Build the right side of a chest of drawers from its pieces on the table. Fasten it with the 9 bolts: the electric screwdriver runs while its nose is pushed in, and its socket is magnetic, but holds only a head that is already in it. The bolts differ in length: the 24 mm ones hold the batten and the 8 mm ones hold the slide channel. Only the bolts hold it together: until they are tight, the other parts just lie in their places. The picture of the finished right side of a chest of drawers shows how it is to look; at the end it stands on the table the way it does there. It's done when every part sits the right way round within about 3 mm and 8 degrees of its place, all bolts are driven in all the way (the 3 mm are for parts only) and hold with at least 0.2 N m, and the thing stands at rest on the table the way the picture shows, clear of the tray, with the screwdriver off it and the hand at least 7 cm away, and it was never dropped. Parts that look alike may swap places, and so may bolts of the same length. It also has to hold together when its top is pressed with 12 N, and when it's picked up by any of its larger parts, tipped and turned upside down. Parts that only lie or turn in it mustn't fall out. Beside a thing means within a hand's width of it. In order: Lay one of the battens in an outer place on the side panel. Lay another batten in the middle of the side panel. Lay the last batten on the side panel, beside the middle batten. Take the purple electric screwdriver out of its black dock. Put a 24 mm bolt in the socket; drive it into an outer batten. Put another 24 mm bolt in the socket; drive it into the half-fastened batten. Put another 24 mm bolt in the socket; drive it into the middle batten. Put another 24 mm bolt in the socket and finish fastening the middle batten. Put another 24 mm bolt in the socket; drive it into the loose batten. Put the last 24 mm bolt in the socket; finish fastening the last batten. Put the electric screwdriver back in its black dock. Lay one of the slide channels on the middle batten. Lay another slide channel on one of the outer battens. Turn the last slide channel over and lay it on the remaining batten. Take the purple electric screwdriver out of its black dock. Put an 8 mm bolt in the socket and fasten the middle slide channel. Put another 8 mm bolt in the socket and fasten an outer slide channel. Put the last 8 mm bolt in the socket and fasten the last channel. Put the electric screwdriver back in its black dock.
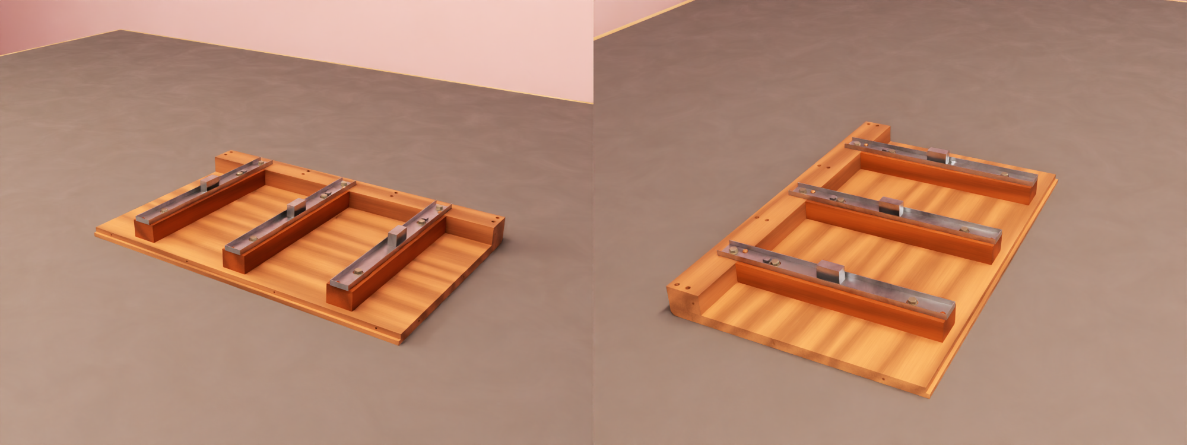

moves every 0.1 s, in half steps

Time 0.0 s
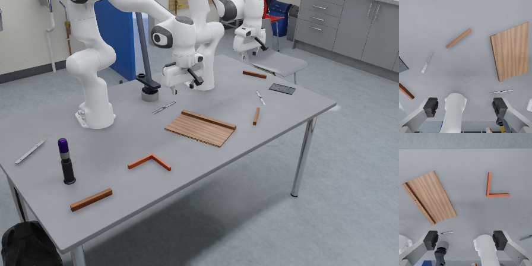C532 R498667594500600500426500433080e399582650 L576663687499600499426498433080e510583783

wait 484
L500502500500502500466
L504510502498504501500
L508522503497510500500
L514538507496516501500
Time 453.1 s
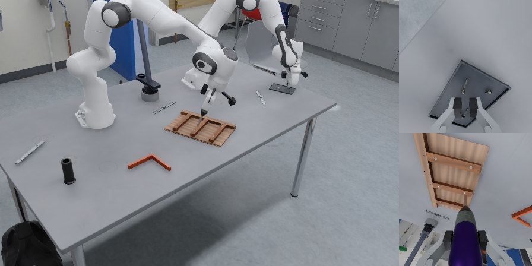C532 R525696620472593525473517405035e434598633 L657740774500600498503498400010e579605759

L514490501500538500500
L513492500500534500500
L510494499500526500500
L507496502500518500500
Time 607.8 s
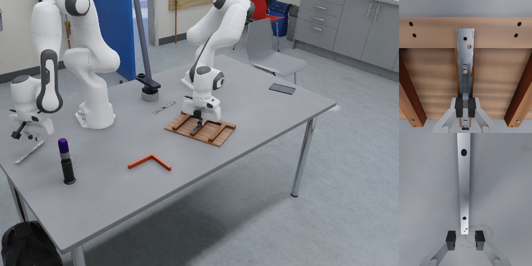C532 R334733592500600501404500528028e378587625 L519738646501600498589498455007e555609723

Le510506499
hold
hold
hold
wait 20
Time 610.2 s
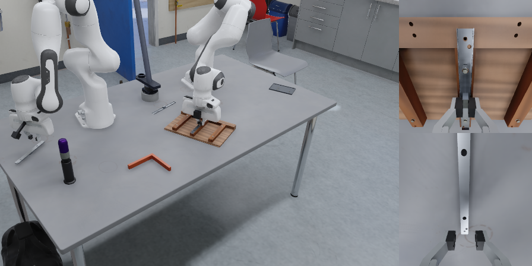C532 R334733592500600501404500528028e378587625 L519738646501600498589498455007e556610723

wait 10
L500502500
L500502500500500500517
hold
hold
hold
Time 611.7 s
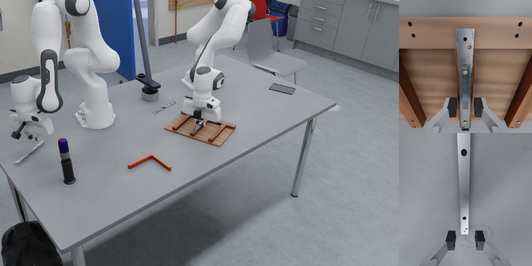C532 R334733592500600501404500528028e378587625 L519739646501600498589498455024e556610723

L500494500
L500486500
L500476500
L500464500
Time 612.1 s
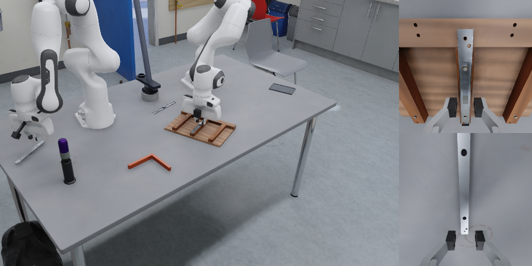C532 R334733592500600501404500528028e378587625 L519736646501600498589498455024e556608724

L500460500
L500466500
L500480500
hold
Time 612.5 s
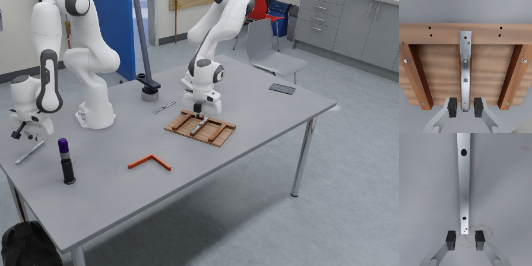C532 R334733592500600501404500528028e378587625 L519729646501600498589498455024e555604728

hold
hold
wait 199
L498500501500500500506
L497496505500496500500
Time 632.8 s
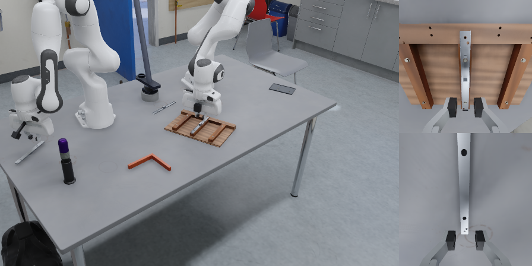C532 R334733592500600501404500528028e378587625 L519729646501600498589498455029e555604728

L491488511500492500500
L481478521500482500500
L469468532500470500500
L456462544500462500500
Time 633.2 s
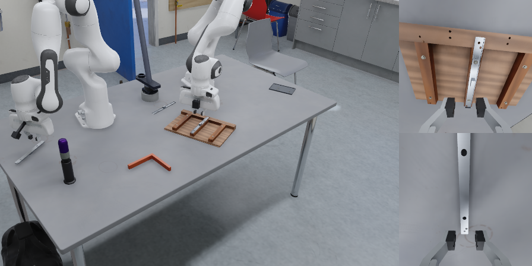C532 R334733592500600501404500528028e378587625 L515725650501600498594498467030e551599732

L447460551502456499500
L439466561503450500500
L436472566501448502500
L433484569501448502500
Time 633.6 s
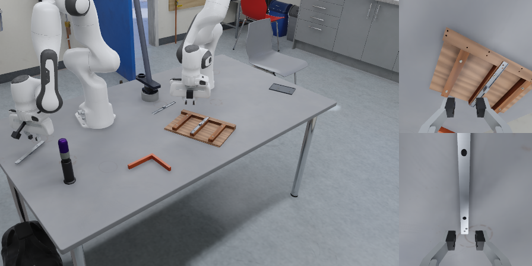C532 R334733592500600501404500528028e378587625 L503718662501600499600499502030e538590742

L430492571502448499500
L429504577502446499500
L426514580502446499500
L428526576503446500500
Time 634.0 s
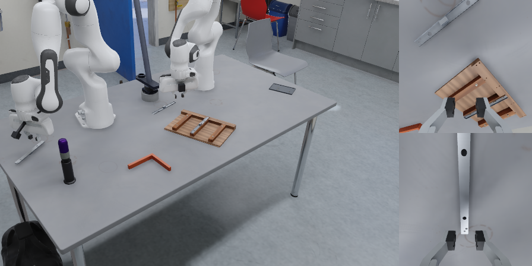C532 R334733592500600501404500528028e378587625 L488718678502600500591498541030e523585751

L431534567501448502500
L442542558501452502500
L450548549500458500500
L462548538500466500500
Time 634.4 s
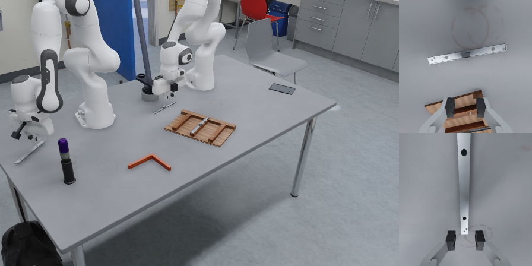C532 R334733592500600501404500528028e378587625 L475726690502600501571498571030e522587745

L472544532501474502500
L484532519501484502500
L492520509500492500500
hold
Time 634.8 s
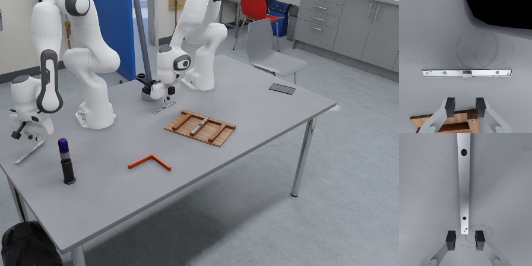C532 R334733592500600501404500528028e378587625 L471733694501600502560497580030e521591737

L498502501
hold
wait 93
L498502501
L498508504
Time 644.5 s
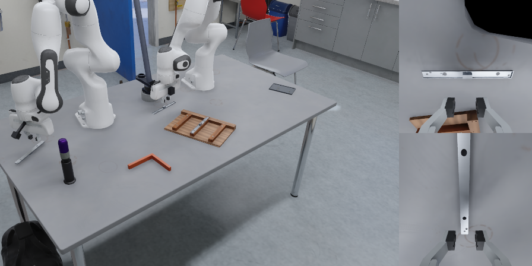C532 R334733592500600501404500528028e378587625 L471733695501600502560498580030e521591736

L495514507
L494522508
L491528511
L492532512
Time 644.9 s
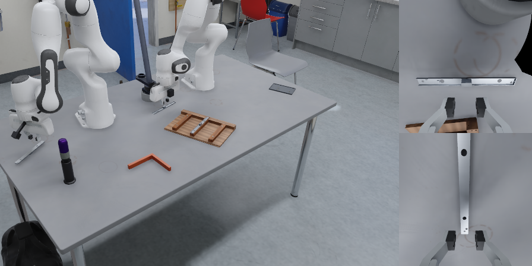C532 R334733592500600501404500528028e378587625 L470737696502600502560497580030e520594732

L494530508
L498526504
L497520503
L498514501
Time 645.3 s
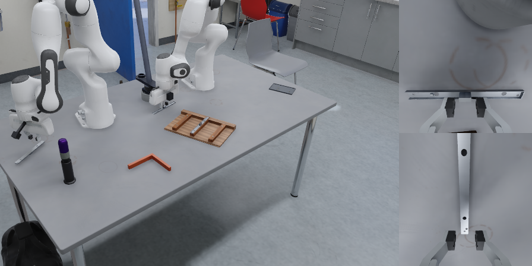C532 R334733592500600501404500528028e378587625 L469743698501600502560498580030e517597727

L498510501500500500470
hold
L500500500
hold
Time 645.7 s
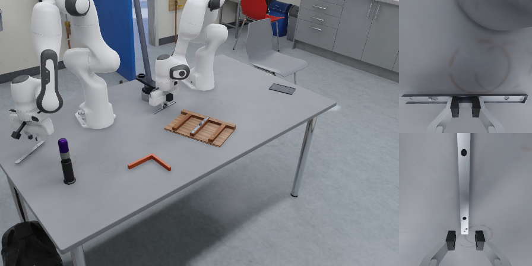C532 R334733592500600501404500528028e378587625 L468745698501600502560498580017e517598725

hold
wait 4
Le507502496
hold
hold
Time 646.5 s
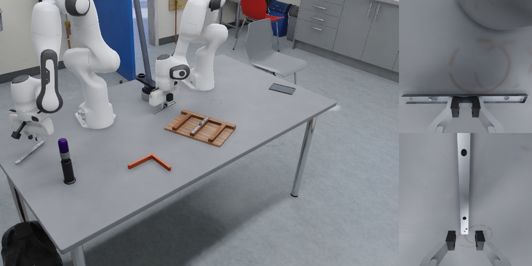C532 R334733592500600501404500528028e378587625 L469745698501600502560498580017e518598725

hold
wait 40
L500498500
L502494499
L505486496
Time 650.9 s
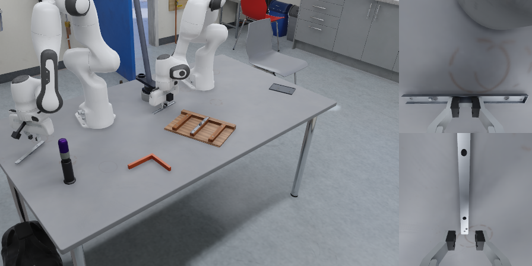C532 R334733592500600501404500528028e378587625 L469744698501600502560498580017e518598725

L508474491
L514464483
L522460476501498502500
L528460471501490502500
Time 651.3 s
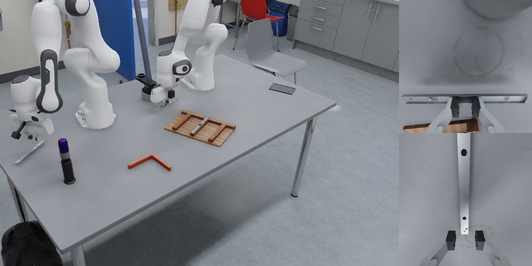C532 R334733592500600501404500528028e378587625 L471739695501600502560498580017e522594732

L529462467500476500500
L528468465499462498500
L525476465500444500500
L524484463500428500500
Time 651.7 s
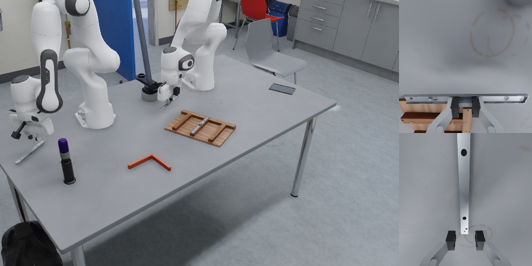C532 R334733592500600501404500528028e378587625 L477731687500600502536498593017e524590738

L522488465499418498500
L519492467499414498500
L516492470499414498500
L519494470500412500500
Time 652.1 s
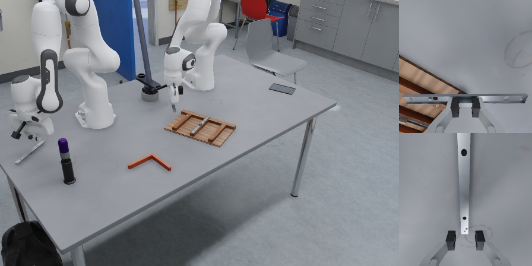C532 R334733592500600501404500528028e378587625 L482729680499600502474498597017e522589739

L519494470500412500500
L519494470499412498500
L518494472499416498500
L518492472499418498500
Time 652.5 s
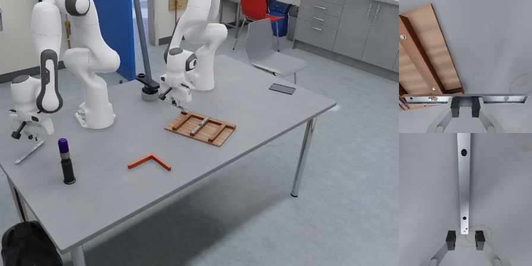C532 R334733592500600501404500528028e378587625 L486728674498600501421498561017e521590739

L519494470500418500500
L518494469500414500500
L519494467500412500500
L519492470500412500500
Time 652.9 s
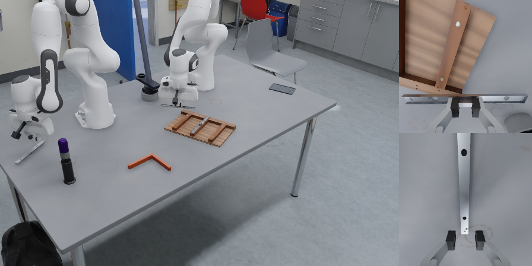C532 R334733592500600501404500528028e378587625 L491726668498600500400498502017e521590738

L519492470500412500500
L518494469499412498500
L518496469499414498500
L516500473498418501500
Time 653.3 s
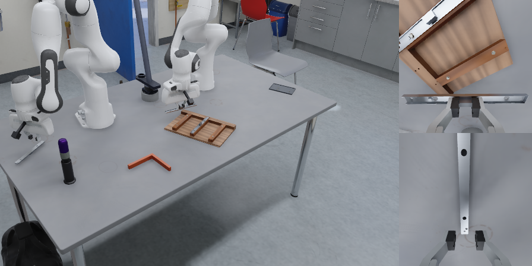C532 R334733592500600501404500528028e378587625 L494725662499600499419498441017e520591736

L514510477498430501500
L511520482500446500500
L508526488500466500500
L505526493499480498500
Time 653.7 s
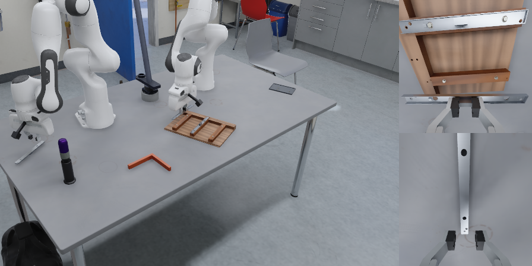C532 R334733592500600501404500528028e378587625 L497729658499600498450498413017e519593732

L503522497
L500514500500498500500
L500506500
hold
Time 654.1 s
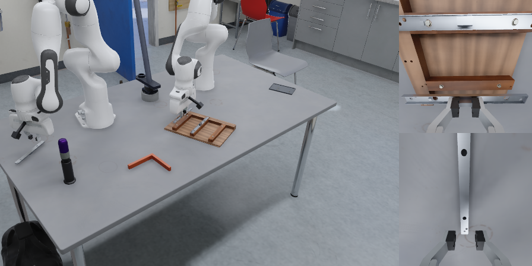C532 R334733592500600501404500528028e378587625 L497732658499600498454498411017e519595730

hold
L500500500500498500500
hold
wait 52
L500502500
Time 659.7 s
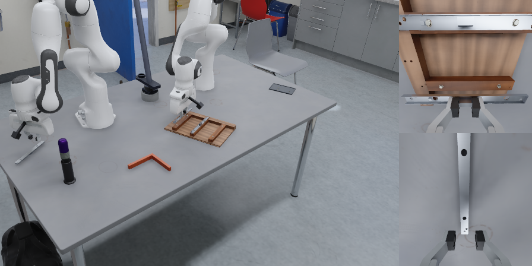C532 R334733592500600501404500528028e378587625 L497732658499600498454498411017e519595729

L500504500
L499510498499500498500
L499514498
L498516501
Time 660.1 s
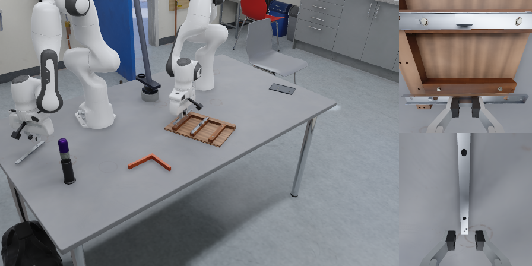C532 R334733592500600501404500528028e378587625 L497734657500600497454497411017e518596728

L501518502
L500516500
L500512500
hold
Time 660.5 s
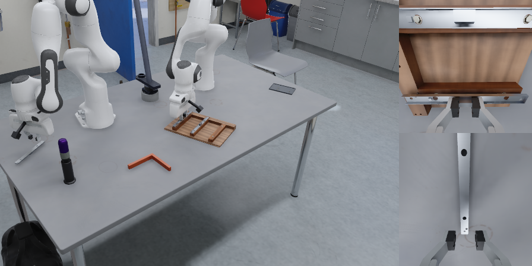C532 R334733592500600501404500528028e378587625 L497737657500600497454497411017e518598726

hold
L500500500
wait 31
L502500499
L502502499
hold
L500504500
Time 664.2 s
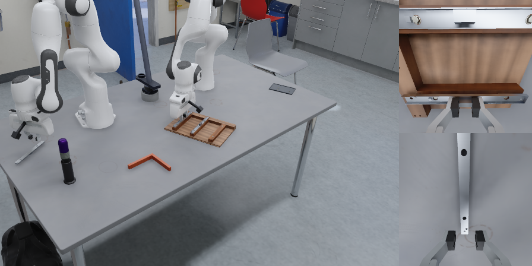C532 R334733592500600501404500528028e378587625 L497738657500600497454497411017e518598725

L500504500
L500506500
L500506500
L500504500498500501500
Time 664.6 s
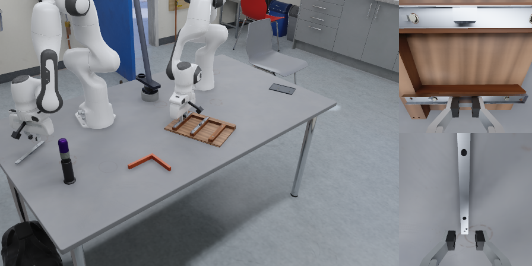C532 R334733592500600501404500528028e378587625 L497739657500600497454498411017e518599725

hold
hold
hold
Le487500500
hold
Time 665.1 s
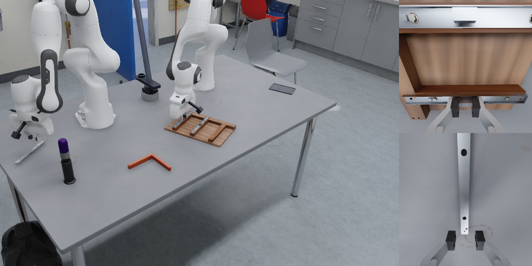C532 R334733592500600501404500528028e378587625 L497739657499600497454497411017e517599725

hold
hold
hold
hold
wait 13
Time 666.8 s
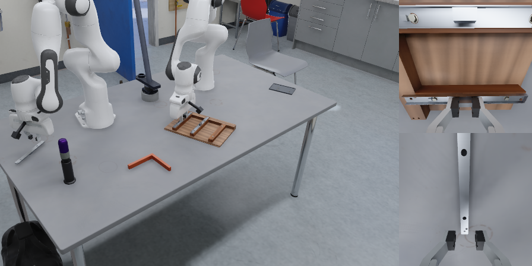C532 R334733592500600501404500528028e378587625 L497739657499600497454497411017e516599725

hold
hold
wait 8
L500500500500500500514
L500500500500500500511
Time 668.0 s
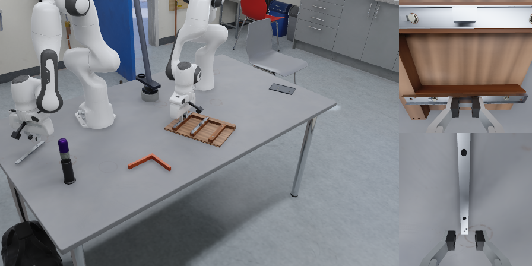C532 R334733592500600501404500528028e378587625 L497739657499600497454497411017e516599725

hold
hold
L500498500
L500492500
